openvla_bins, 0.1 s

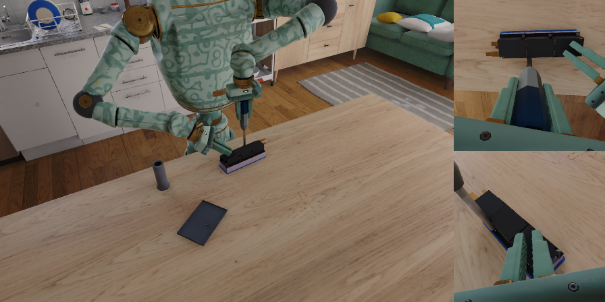R 3 -1 1083, 85 45 29, -7 63 -77, 9. L 61 -129 1057, 5 78 63, -96 21 -18, 29. Base. Camera 1517, -5 -78 -63

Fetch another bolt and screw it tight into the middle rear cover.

128 128 128 128 128 128 22 128 128 129 128 128 128 0 128 128 128
